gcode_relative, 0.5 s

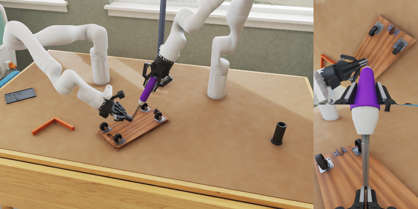R 436 -51 59, -26 71 -65, 94 34 0, 2. L 397 48 223, 17 -44 -88, 3 90 -44, 36. Camera 1430 303 868, -80 -18 -57, -22 98 0

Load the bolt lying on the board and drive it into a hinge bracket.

T1 G91 G1 X0.0 Y0.0 Z0.0 A0.0 B0.0 C0.0 S0.0
T2 G91 G1 X-0.2 Y2.9 Z6.0 A0.0 B0.0 C0.0 S26.8
